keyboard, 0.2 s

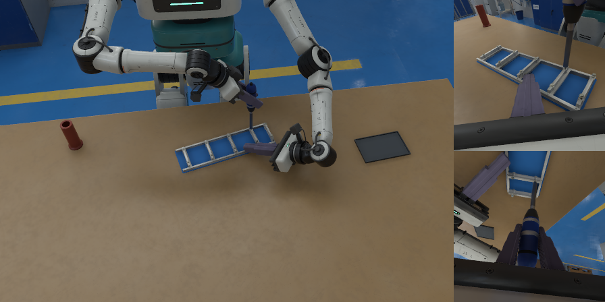R 38 1007 992, 60 77 22, -35 0 94, 30. L 13 1133 905, -81 40 44, 48 1 88, 0. Base. Camera 1920, -4 78 62, 100 5 0

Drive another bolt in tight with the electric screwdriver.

R> f1 x30
